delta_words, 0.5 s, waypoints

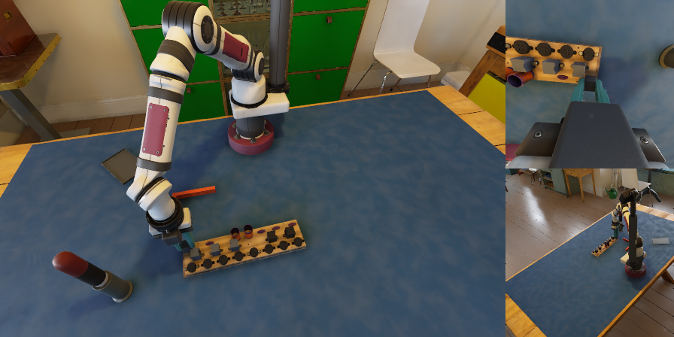R -187 572 231, 0 100 0, -97 0 -23, 19. Camera 614, -2 77 64, 100 3 0

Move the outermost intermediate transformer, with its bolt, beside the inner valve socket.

R right 51 up 48 away 4 close 19
